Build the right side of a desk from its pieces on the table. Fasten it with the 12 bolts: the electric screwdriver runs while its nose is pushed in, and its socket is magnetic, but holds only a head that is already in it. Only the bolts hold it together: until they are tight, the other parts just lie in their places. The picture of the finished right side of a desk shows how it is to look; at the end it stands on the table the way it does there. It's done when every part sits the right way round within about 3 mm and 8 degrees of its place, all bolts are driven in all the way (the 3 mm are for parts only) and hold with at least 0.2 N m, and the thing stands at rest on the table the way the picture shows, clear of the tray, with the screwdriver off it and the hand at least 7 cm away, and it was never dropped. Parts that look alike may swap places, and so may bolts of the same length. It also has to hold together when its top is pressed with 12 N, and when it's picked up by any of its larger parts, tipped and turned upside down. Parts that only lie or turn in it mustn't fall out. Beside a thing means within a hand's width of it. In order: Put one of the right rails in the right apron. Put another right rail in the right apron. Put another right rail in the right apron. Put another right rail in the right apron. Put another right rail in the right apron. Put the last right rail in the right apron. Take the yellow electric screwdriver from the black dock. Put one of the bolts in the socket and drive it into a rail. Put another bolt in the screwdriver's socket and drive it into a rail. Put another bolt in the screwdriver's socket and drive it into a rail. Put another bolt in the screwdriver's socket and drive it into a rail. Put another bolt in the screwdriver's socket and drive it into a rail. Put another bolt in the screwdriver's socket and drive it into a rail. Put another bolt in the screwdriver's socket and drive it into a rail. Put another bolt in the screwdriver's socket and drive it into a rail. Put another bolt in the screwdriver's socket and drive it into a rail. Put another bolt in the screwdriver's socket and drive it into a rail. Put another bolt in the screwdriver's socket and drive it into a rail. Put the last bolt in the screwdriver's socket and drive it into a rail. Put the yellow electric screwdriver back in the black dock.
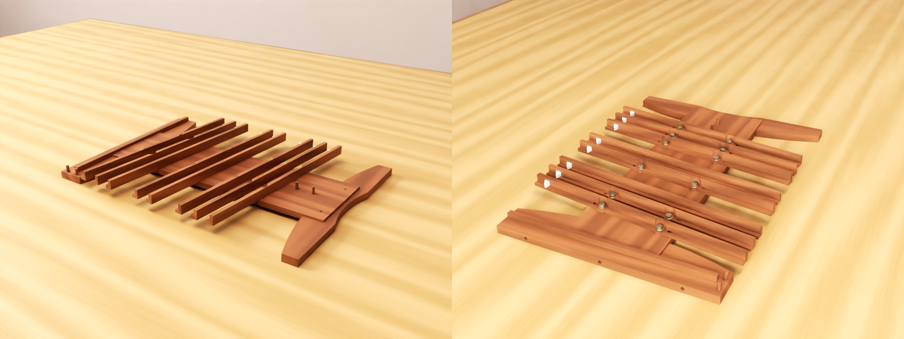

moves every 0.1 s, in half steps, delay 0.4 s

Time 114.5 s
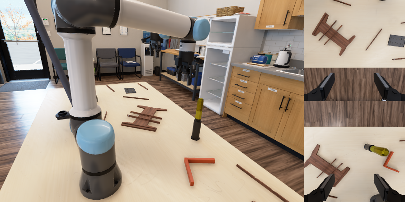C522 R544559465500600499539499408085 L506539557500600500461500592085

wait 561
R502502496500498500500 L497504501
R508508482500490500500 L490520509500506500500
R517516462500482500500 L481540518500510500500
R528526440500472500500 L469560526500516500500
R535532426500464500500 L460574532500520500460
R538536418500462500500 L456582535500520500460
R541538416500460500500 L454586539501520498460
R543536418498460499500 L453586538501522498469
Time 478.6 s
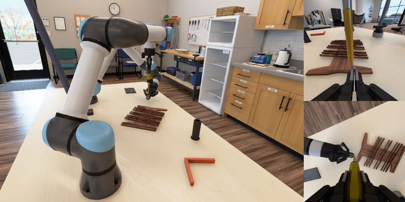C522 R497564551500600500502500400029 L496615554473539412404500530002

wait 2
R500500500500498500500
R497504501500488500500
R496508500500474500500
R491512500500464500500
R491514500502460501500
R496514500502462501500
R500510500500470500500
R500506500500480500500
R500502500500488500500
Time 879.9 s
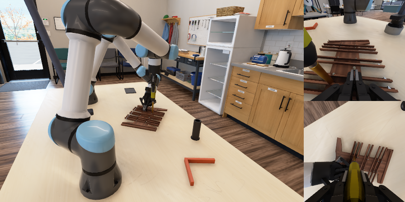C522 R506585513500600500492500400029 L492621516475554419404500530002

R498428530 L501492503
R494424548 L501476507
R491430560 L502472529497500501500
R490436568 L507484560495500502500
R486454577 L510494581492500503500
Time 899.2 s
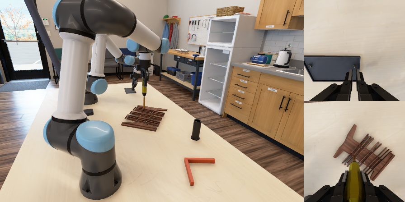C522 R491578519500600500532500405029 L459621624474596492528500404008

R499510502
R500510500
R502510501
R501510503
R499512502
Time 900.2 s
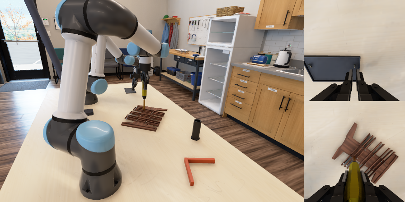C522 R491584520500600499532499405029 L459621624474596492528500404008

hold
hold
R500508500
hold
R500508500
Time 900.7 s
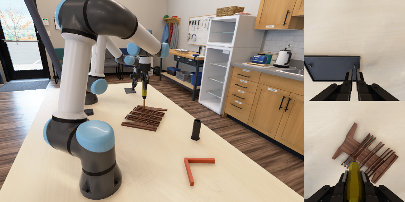C522 R491584520500600499532499405029 L459621624474596492528500404008

hold
R500508500
hold
R500508500
hold
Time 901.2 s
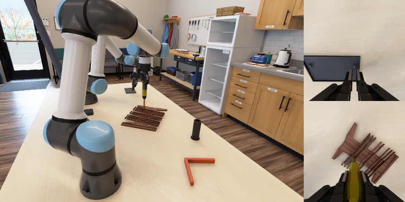C522 R491584520500600499533499405029 L459621624474596492528500404008

R500508500
R500510500
hold
hold
hold
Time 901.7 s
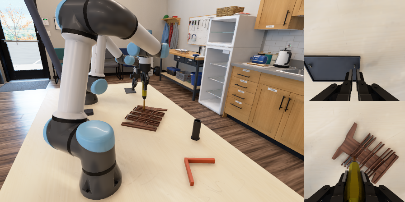C522 R491584520500600499533499405029 L459621624474596492528500404008

hold
hold
hold
R500510500
hold
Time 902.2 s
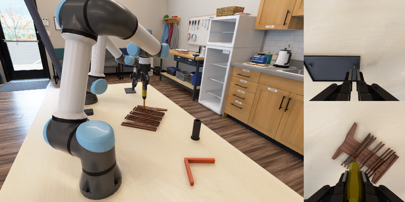C522 R491585520500600499533499405029 L459621624474596492528500404008

hold
hold
hold
hold
hold
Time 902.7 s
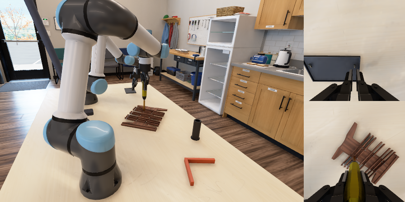C522 R491585520500600499533499405029 L459621624474596492528500404008

hold
R500510500 L498504499
L493512497
L491516496
L493514497
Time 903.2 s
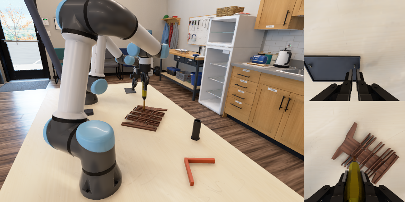C522 R491585520500600499533499405029 L459621624474596492528500404008

L494510499
L495506502
L498504505
L500506504
L500506504
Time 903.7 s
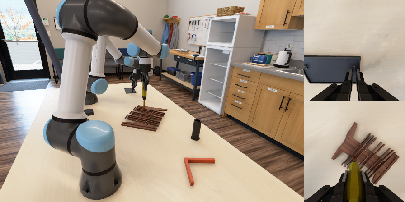C522 R491585520500600499533499405029 L458624624474596492528500404008

hold
L500502500
L501502498
hold
hold
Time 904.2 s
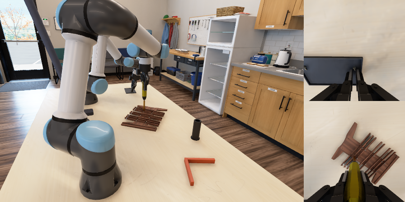C522 R491585520500600499533499405029 L457626625474596492528500404008

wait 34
R500510500
hold
hold
L501502498500502500495
hold
hold
hold
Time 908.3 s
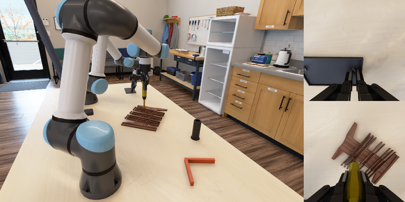C522 R491585520500600499532499405029 L457626625474596492528500404007

hold
hold
hold
hold
hold
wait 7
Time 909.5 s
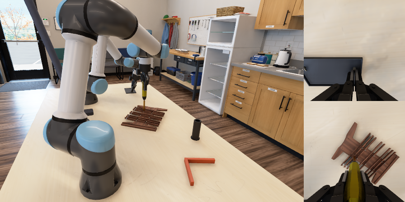C522 R491585520500600499532499405029 L457626625474596493527500404001

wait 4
L497502501500498500514
hold
L500502500500500500503
L503494497
L504484500
L504480502
L504484502
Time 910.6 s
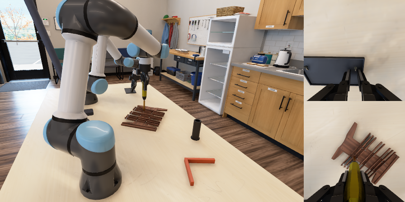C522 R491585520500600499532499405029 L457626625474596493528500404019

L504490502
L502496501
hold
hold
hold
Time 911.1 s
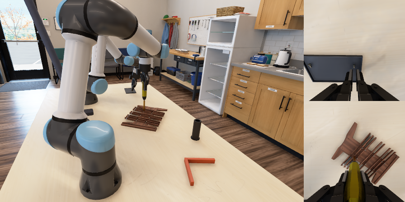C522 R491585520500600499532499405029 L458622625474596493527500404007

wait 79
L503490499502500496500
L503474499503500493500
L503470499503500488500
L500480500504500486500
L497500501502500490500
L494522499
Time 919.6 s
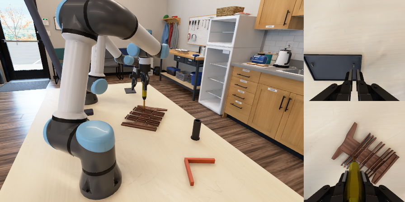C522 R491585520500600499532499405029 L458620625476597493527500404007

L495530498
L496524498
L498512499
hold
hold
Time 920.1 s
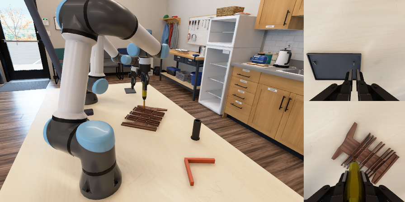C522 R491585520500600499532499405029 L458620625483598495527500404007

hold
hold
hold
hold
hold
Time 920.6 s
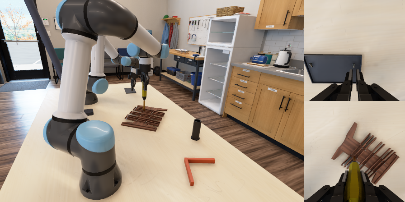C522 R491585520500600499532499405029 L457622625483598495527500404007

hold
hold
hold
hold
hold
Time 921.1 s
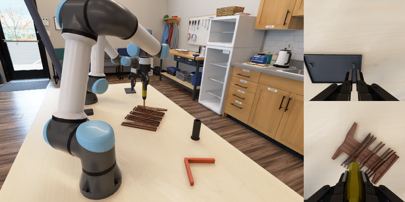C522 R491585520500600499532499405029 L457622625483598495527500404007

hold
hold
hold
hold
hold
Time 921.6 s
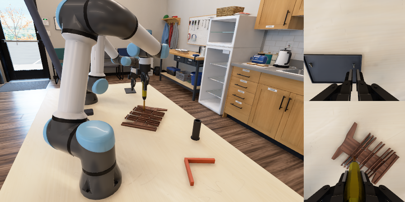C522 R491585520500600499532499405029 L457622625483598495527500404007

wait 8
L500502500
L497510501500498500500
L497516501500496500500
L497514501
L497510501
L498506499
L501504498
L500504500
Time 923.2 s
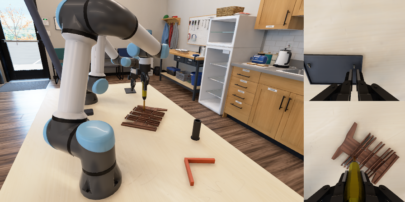C522 R491585520500600499532499405029 L457624625483598495529500404007

L500506500
hold
hold
hold
hold
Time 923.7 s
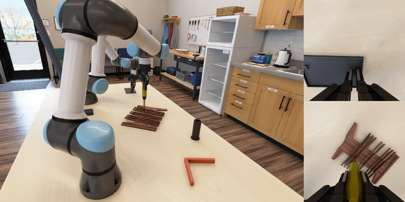C522 R491585520500600499532499405029 L457626625483598495529500404007

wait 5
L498500499500500500495
hold
L500500500500500500494
hold
hold
hold
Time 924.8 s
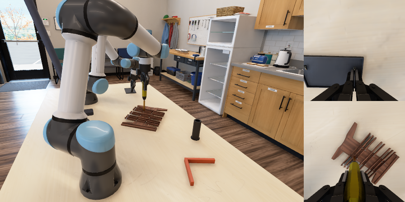C522 R491585520500600499532499405029 L457626625484599495529500404002

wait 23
L500496500
L504478502
L506456501
L506436496
L508434482496506500500
L518456449482528501500
L531480420470546500500
